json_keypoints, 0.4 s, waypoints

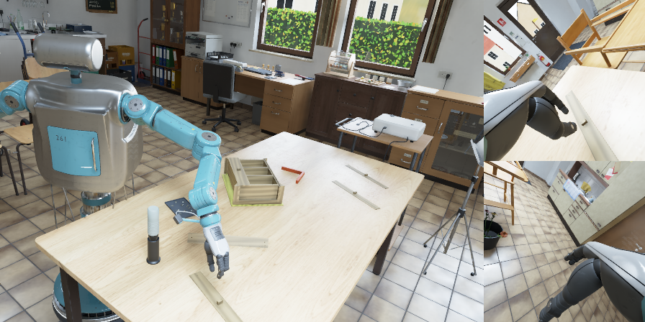R 402 -433 215, 0 0 -100, 100 0 0, 96, tips 15 -12 123, 21 106 124, 4 106 125. L 526 634 110, 4 4 -100, -73 -68 -6, 11, tips 15 -28 125, 15 -66 125, 6 -44 74. Base. Camera 1354 732 841, -91 -6 -40, -11 99 10
{"right": {"points": [402.1, -433.1, 335.5, 344.5, -432.7, 215.3, 460.5, -432.5, 215.7], "thumb": [15.1, -12.0, 123.1], "index": [21.2, 105.7, 124.2], "middle": [4.1, 106.2, 125.3]}, "left": {"points": [520.8, 628.6, 229.8, 514.1, 622.9, 109.1, 537.1, 644.2, 110.9], "thumb": [15.3, -28.4, 124.6], "index": [15.1, -65.6, 125.2], "middle": [6.1, -44.1, 73.8]}, "base": [0.0, 0.0, 0.000]}

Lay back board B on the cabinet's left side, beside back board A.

{"right": {"points": [400.1, -430.7, 337.3, 342.5, -430.8, 217.1, 458.5, -430.4, 217.5], "thumb": [15.0, -11.9, 123.1], "index": [21.2, 105.6, 124.3], "middle": [4.0, 106.1, 125.3]}, "left": {"points": [518.4, 630.8, 229.7, 512.1, 624.6, 108.9, 535.4, 646.2, 110.8], "thumb": [15.5, -28.5, 124.6], "index": [15.1, -65.7, 125.1], "middle": [6.0, -44.1, 73.9]}, "base": [3.3, -3.5, -0.010]}
